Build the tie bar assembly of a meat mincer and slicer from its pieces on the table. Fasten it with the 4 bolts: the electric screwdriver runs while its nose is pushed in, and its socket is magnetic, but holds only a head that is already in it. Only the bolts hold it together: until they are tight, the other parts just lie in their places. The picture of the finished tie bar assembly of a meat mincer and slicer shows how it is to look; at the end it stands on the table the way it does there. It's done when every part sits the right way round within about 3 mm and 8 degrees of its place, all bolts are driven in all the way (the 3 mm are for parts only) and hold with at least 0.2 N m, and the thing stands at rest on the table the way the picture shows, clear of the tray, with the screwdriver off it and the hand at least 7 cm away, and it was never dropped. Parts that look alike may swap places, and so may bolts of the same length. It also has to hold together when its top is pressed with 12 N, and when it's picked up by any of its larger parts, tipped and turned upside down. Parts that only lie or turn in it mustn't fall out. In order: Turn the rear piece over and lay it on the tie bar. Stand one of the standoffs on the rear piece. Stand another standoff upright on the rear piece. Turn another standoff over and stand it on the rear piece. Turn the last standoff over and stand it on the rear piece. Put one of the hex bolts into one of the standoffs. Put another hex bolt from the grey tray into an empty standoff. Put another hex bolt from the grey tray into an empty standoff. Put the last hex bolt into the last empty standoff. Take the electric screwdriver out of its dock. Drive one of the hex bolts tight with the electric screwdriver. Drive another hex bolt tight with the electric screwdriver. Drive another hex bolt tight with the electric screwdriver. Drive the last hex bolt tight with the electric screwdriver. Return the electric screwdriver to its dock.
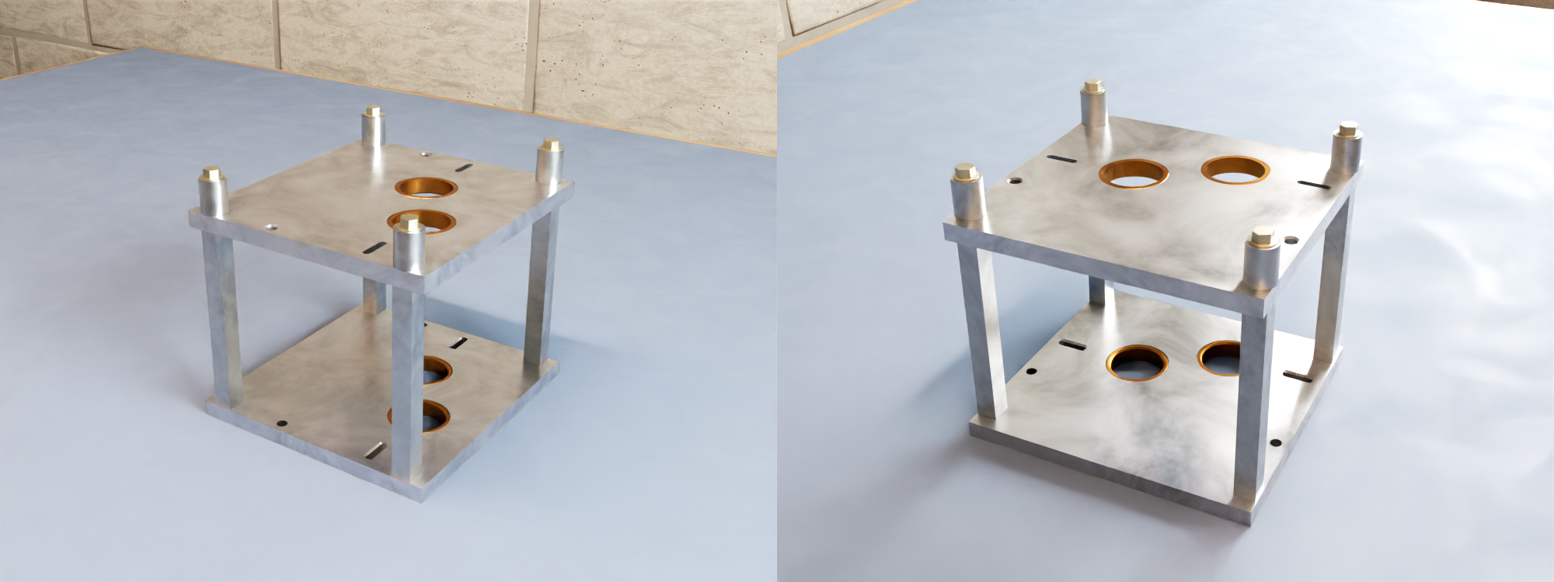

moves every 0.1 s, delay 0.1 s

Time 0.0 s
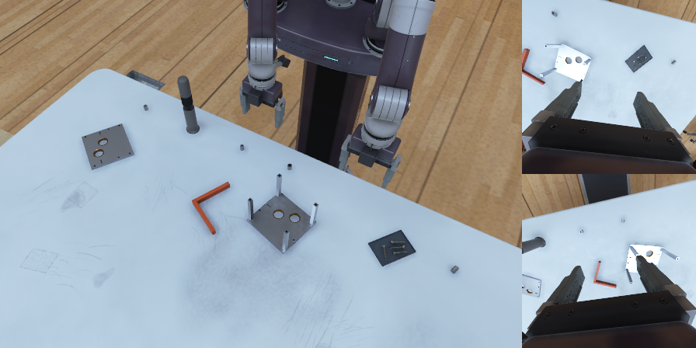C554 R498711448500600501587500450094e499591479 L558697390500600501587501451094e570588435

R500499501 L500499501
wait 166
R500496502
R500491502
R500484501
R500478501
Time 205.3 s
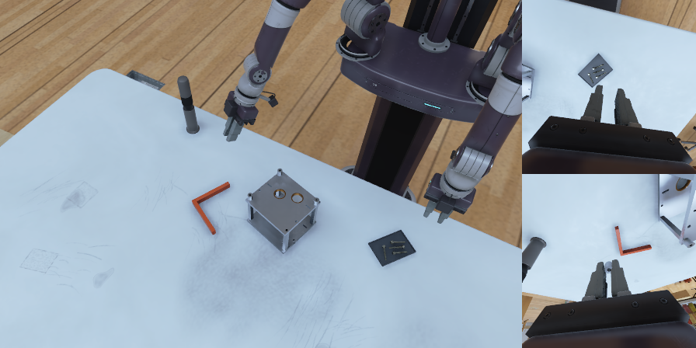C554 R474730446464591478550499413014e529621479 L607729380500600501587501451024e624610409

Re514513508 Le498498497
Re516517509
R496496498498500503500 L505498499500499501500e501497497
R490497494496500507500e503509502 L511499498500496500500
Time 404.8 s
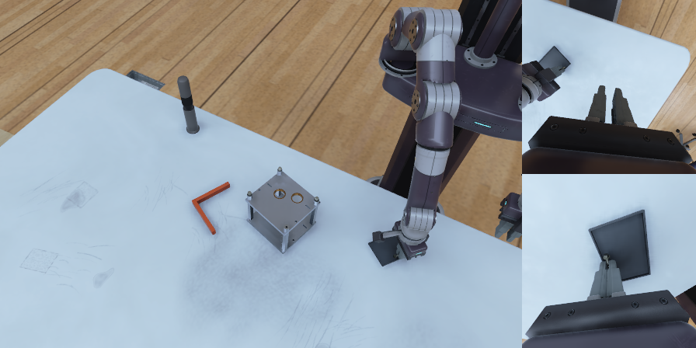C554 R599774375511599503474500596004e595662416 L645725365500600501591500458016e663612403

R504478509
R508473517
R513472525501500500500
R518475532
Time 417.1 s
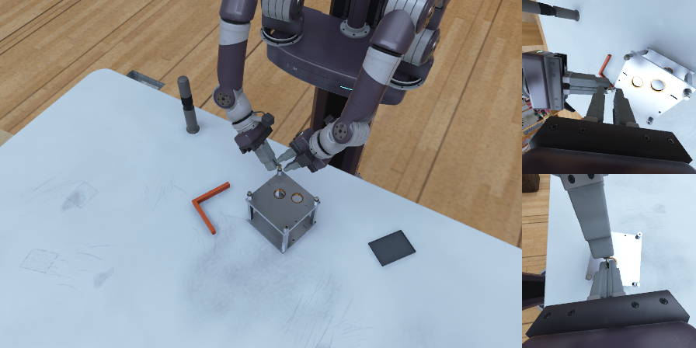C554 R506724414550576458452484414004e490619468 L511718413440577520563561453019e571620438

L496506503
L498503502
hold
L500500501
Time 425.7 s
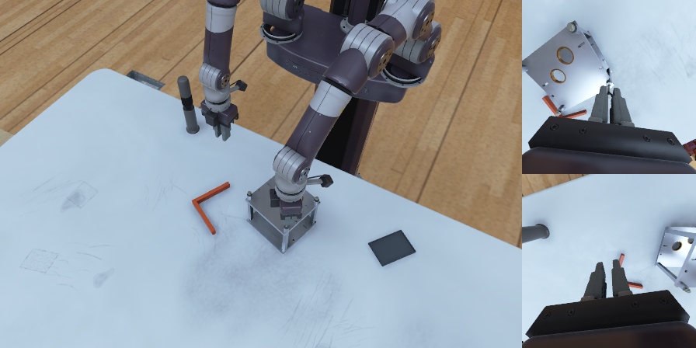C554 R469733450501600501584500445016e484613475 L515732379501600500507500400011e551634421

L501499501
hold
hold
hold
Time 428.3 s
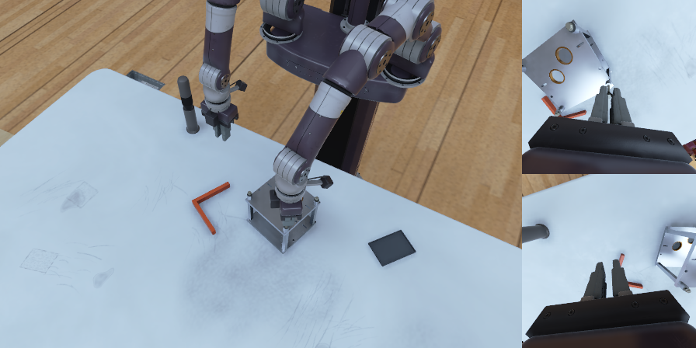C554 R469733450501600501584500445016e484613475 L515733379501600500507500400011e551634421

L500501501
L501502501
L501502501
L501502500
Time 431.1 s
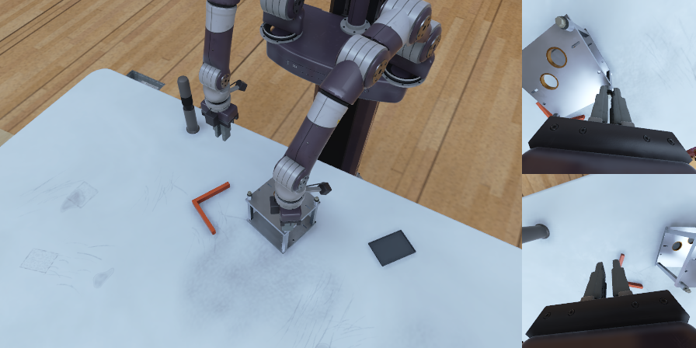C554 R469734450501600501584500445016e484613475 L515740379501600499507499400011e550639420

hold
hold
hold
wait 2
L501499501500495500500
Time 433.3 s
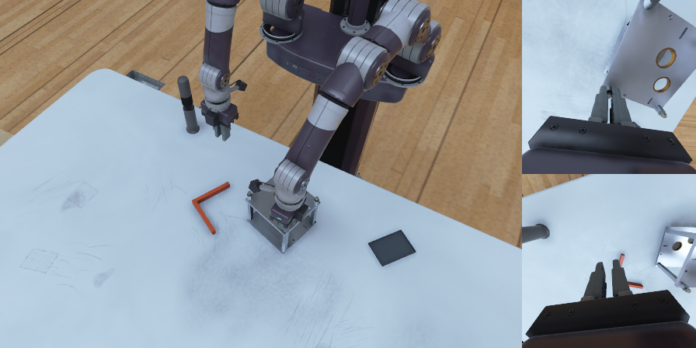C554 R469733451501600501584500445016e484613475 L514740379499600502545499589011e550639419

L502501500500447499500
L502501500500451499500
L502501501500462499500
L502501501500480500500
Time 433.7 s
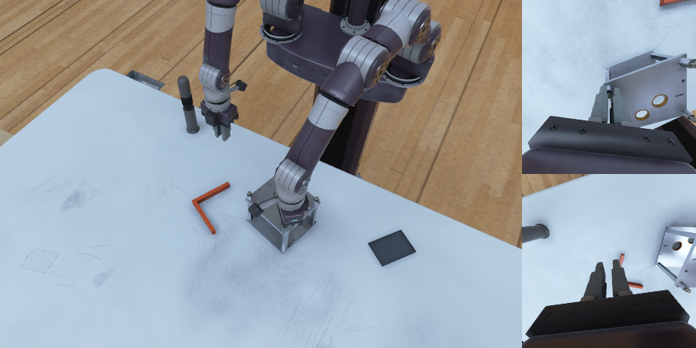C554 R469734450501600501584500445016e484613475 L514740379498600501470498595011e550638419

L502501501500505500500
L502501501500526500500
L502501501500542499500
L502501501500552499500
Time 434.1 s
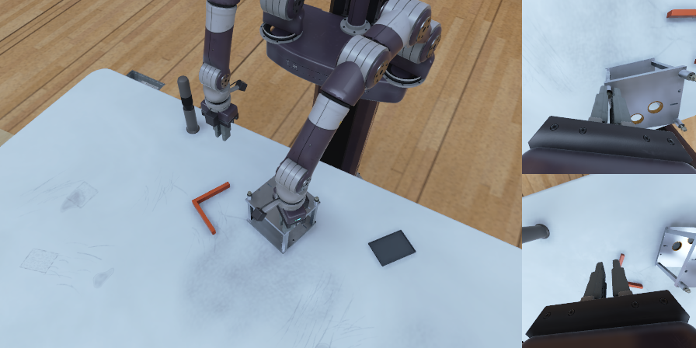C554 R469733451501600501584500445016e484613475 L514740379498600501469498595011e550638419

L502501501500555500500
L502501501500555500500
L502501501500556500500e500506501
Re500500499 L502501501500556500500
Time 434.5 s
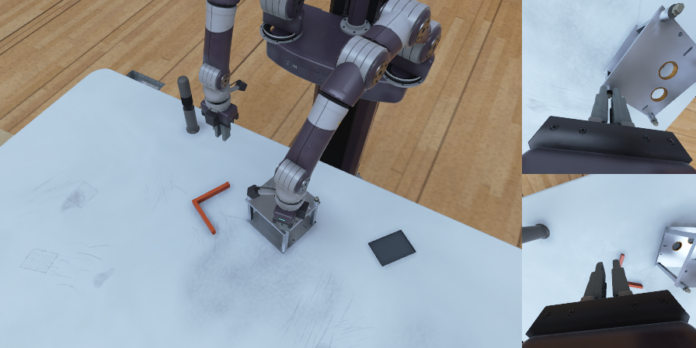C554 R469733451501600501584500445016e485613475 L514740379499600502553499585011e550639419

L503501501500556500500
L503501501500555500500
L503501501500555500500
L502501500499555499500
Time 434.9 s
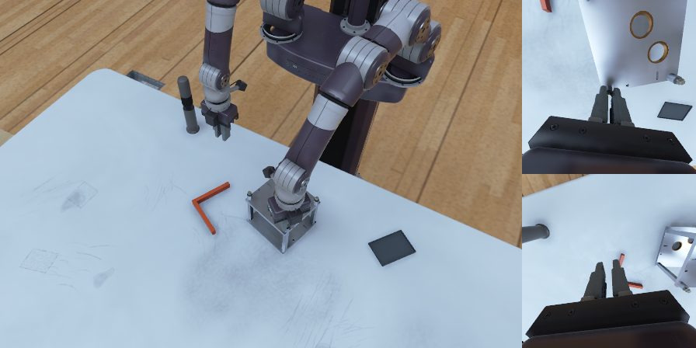C554 R469734450501600501584500445016e484613475 L515740379500600502598500519011e550639419

L502501500499554499500
L502501500500554500500
L502501500500555500500
L502501500500555500500
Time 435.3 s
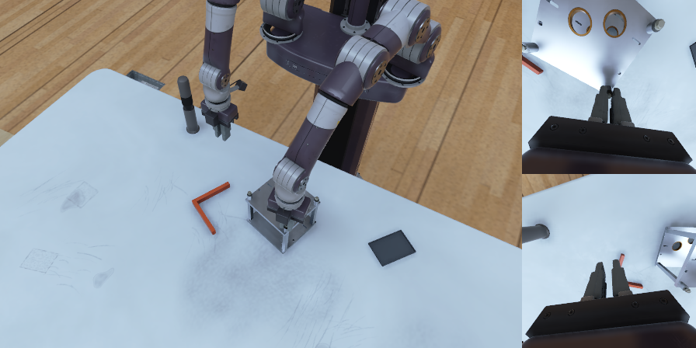C554 R469733451501600501584500445016e484613475 L515740379501600501587500451011e550639419

L501501500499555500500
L501501500499555500500
L501501500499554500500
L500501500500555500500
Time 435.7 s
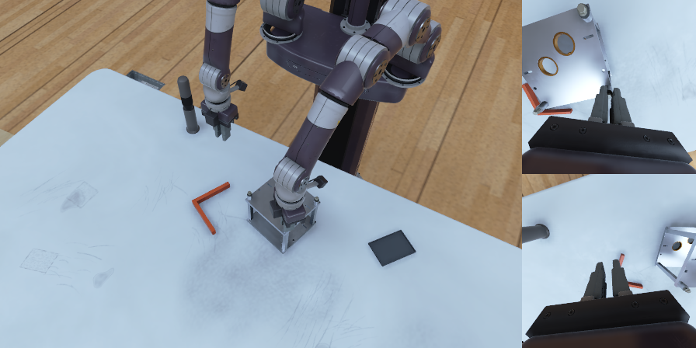C554 R469733451501600501584500445016e484613475 L515740379501600500514500401011e550638419

L500501500500555500500e501504502
L500501501500555500500
L500501501500555500500
L500501501500555500500
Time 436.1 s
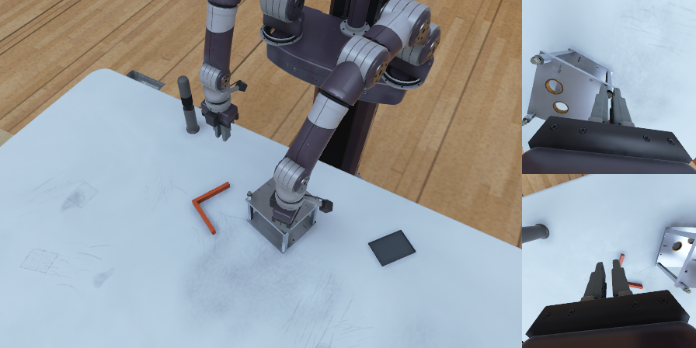C554 R469734450501600501584500445016e485613476 L515740378500600499446500416011e550639420

L501501502500555500500
L501501502500555501500
L501501502500555500500
L501501502500549500500
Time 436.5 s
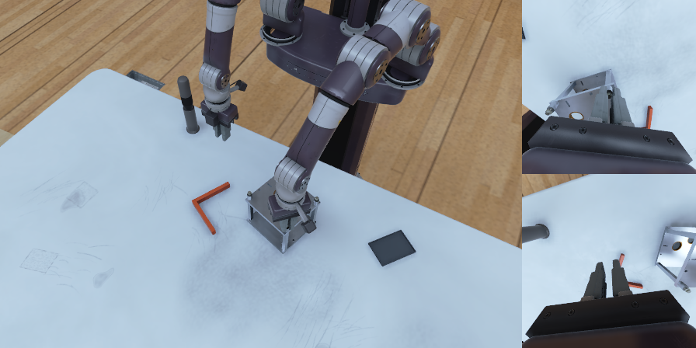C554 R469733450501600501584500445016e485613476 L515740378499600499400499491011e550638420

L501501502501539500500
L502501502501526500500
hold
L502500502500503500500
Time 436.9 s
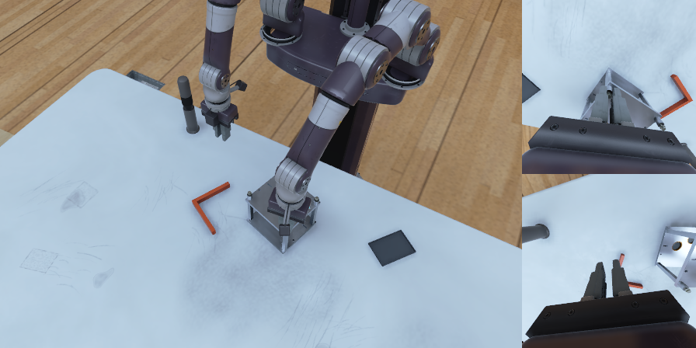C554 R469733450501600501584500445016e485613476 L515740378498600500408498538011e550638420

hold
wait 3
L502499502
L502497502
L502496502
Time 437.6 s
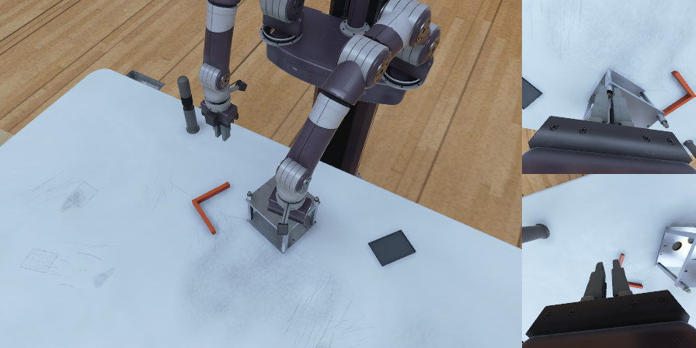C554 R469734450501600501584500445016e485613476 L515740378498600499409498541011e551638420

hold
hold
hold
hold
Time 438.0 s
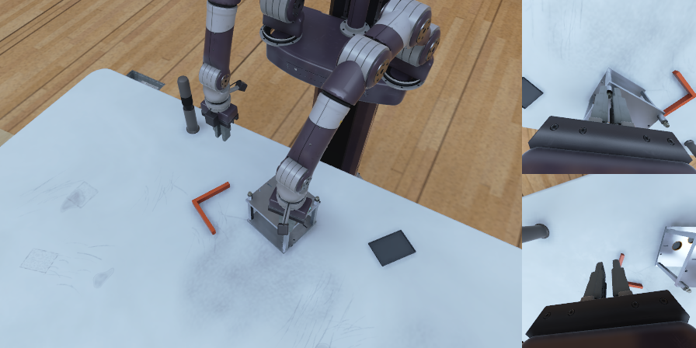C554 R469733450501600501584500445016e485613476 L515740378498600499409499541011e551638420

hold
hold
hold
hold
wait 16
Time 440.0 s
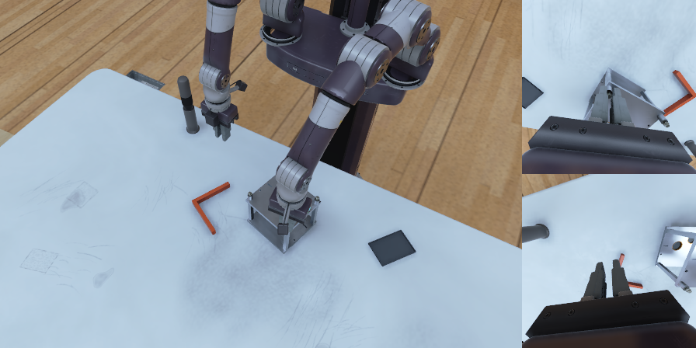C554 R469733450501600501584500445016e485613476 L515740378498600499409499541011e551638420

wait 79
R501498501
R500493502
R497486504500502500500 L500497501
R492478508500504500500
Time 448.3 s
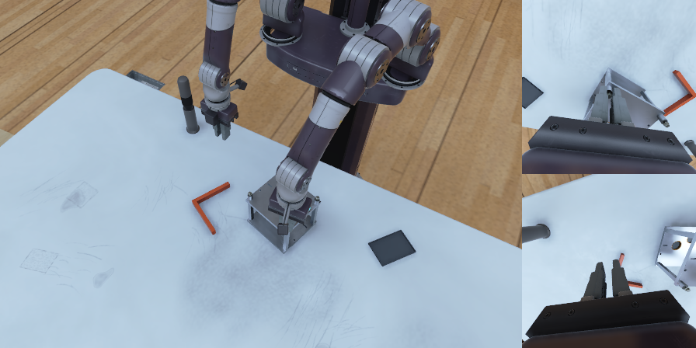C554 R469732451501600501584500445016e485612476 L515740378499600500409499541011e551638420

R487473511500506500500
R480472517500509500500 L500498502
R473472522500513500509
R469477527501515500500
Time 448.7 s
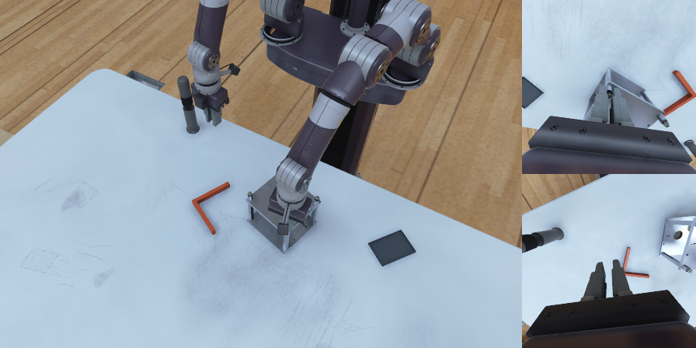C554 R460719457501600500575499434026e485604487 L515740379498600500409499541011e550638420

R465482529501516500507 L500498501500500500515
R461487530501516500500 L501498501500500500511
R458492532501516501508
R458497533501516501500
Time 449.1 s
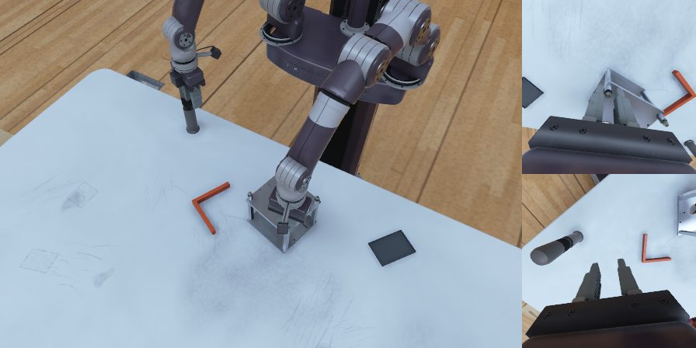C554 R446714468502600500560498420041e481602494 L515740379498600499409499541022e550638420

R459500533501516501508
R461504532501515501500
R462508532501514501509
R464513530501513501500 L501499501
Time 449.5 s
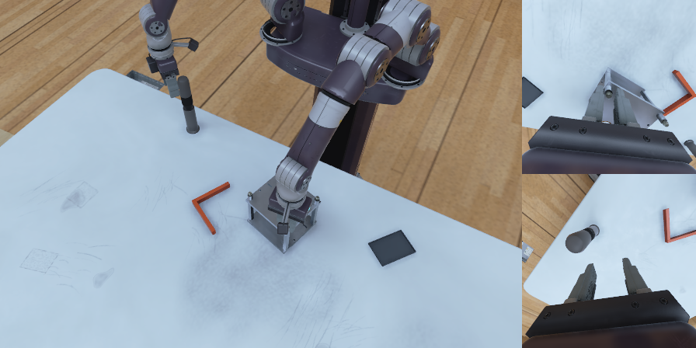C554 R428715481502600499540499409058e471605499 L515740379498600499409499541022e551638420

R466519530500512501509 L501498501
R470525527500510501500 L501495501
R474530523501509501500 L501491501500498500500
R480531518501507501500 L503486501501493500500
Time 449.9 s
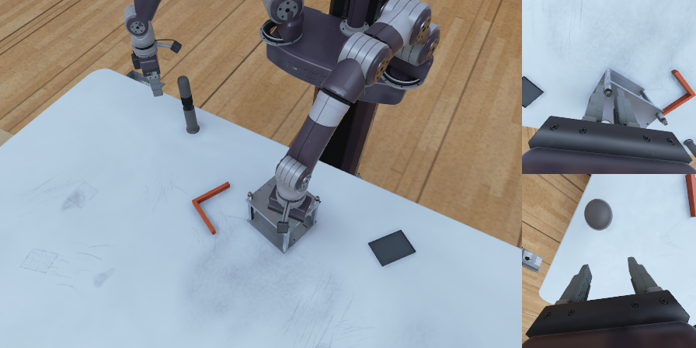C554 R414724492502600499525499403067e460613504 L515739379498600499409499541022e551637420

R486528513501504501500 L506482502501486500500
R493521508500502502500 L511480504500475500500
R498514504 L516482507500465500500
R500507502 L521485509501456500500
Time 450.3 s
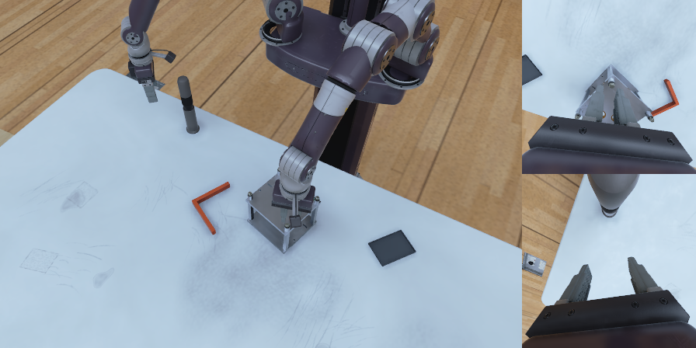C554 R408735497501600499519499402067e451623506 L518731380498600499400498506022e554629423

L526489511501450500500
L531491513501448500500
L535493516501448500500
L538496517501448500500
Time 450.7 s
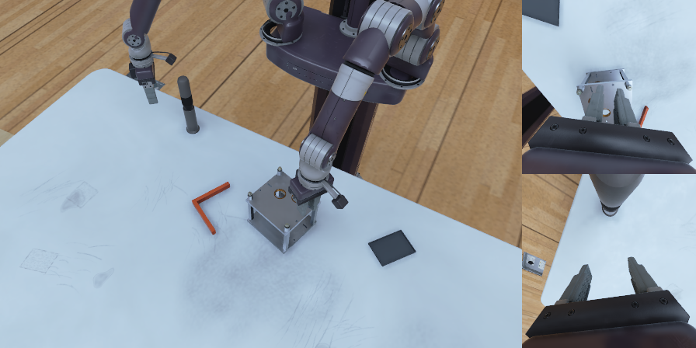C554 R408736497501600499519499402067e450624506 L531727386498600499424498435022e561620427

L539498516502448499500
L538500516502448499500
L536503516501447499500
L534506515501448500500
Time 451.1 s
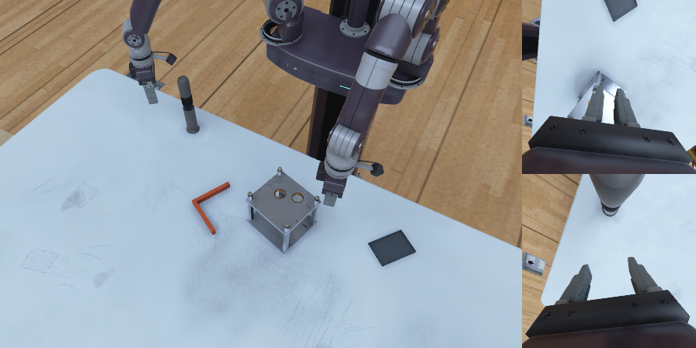C554 R408736497501600499519499402067e450624506 L544727392499600500482499402022e568616429

L532507513501448500500
L527508511501448499500
L522508509500450499500
L516508507500455499500
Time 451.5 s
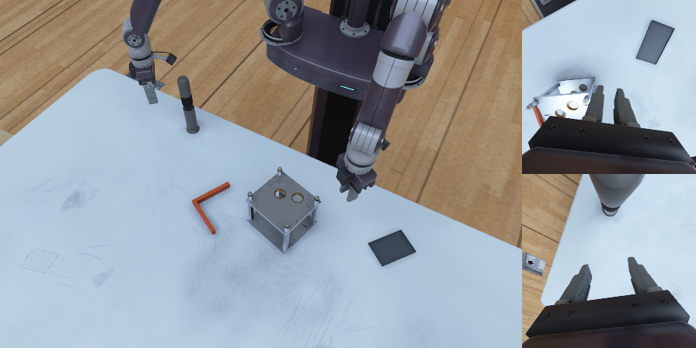C554 R408736497501600499519499402067e450624506 L557731397500600500563500422022e574614431

L511507506501462500500
L507505503500473500500
L505503502500483500500
L502501502500492500500
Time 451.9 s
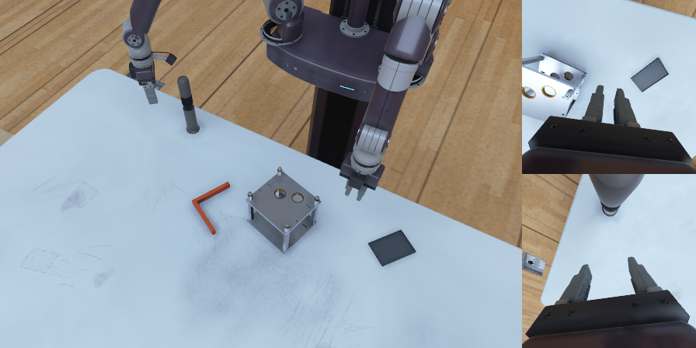C554 R408736497501600499519499402067e450624506 L560733399500600500589500454022e575615430

hold
hold
hold
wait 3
R501496500 L502496500
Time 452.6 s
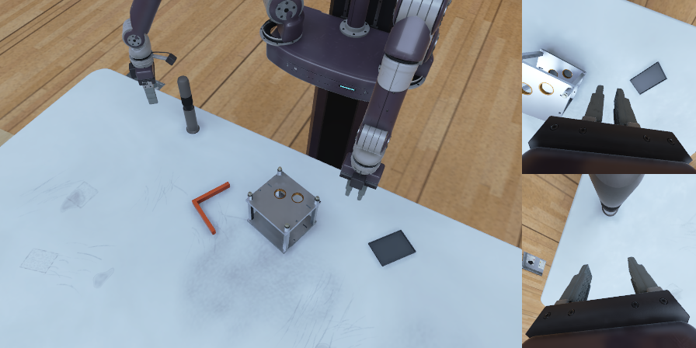C554 R408736497501600499519499402067e450624506 L560733399500600500591500458022e575615430

R501489500e500491499 L502490500
R502481500e499482499 L501482501
R502475501e499476499 L501476501e500477500
R502472501e499473499 L501472501e500474500
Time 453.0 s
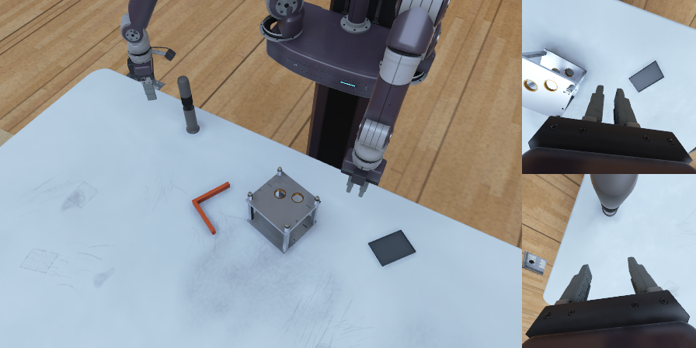C554 R408729497501600499519499402067e451617506 L560726399500600500591500458022e575608431

R501468500e499470499 L501469500e500470500
R501468500e499470499 L501469500e500470499
R501470500e499472500 L502471500e500472499
R501474501e499475500 L502474500e500475499
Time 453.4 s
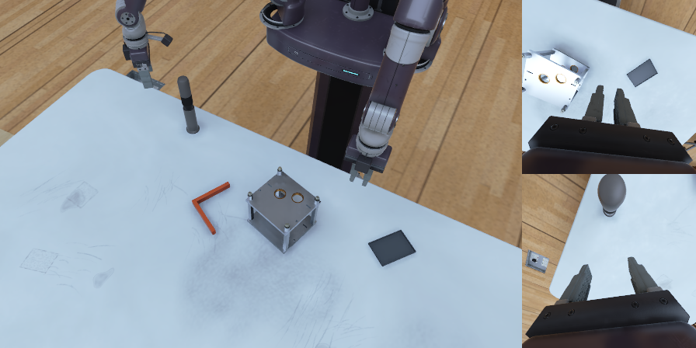C554 R408718497501600499519499402067e451607506 L560715399500600500591500458022e575598431

R501480501 L501480500e499481499
R501487501 L501488501
R502494500 L501495501
hold
